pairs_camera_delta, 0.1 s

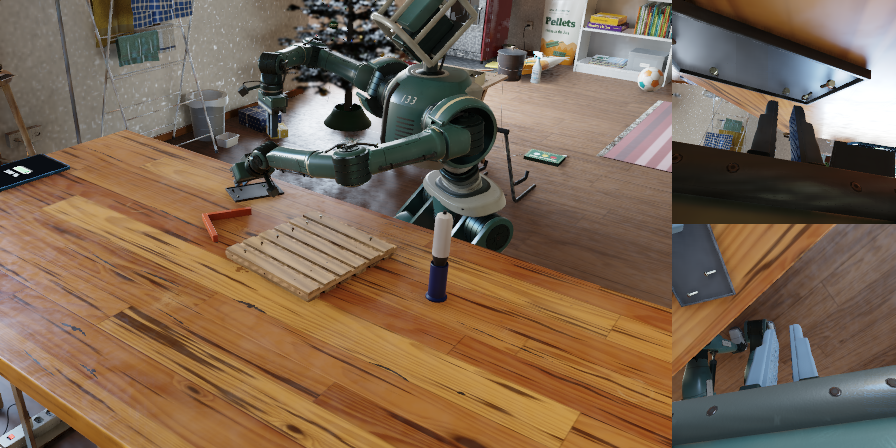R -192 -278 2080, -2 89 46, -44 -43 79, 14. L -274 -123 1982, -44 28 85, -83 24 -51, 14. Base. Camera 1592, 2 -89 -45

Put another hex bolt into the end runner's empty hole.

L: position x=+1 y=+5 z=+5 rotation rx=+0.0 ry=-0.4 rz=-0.2 | base forward=+0 left=+0 turn_left=+0.0
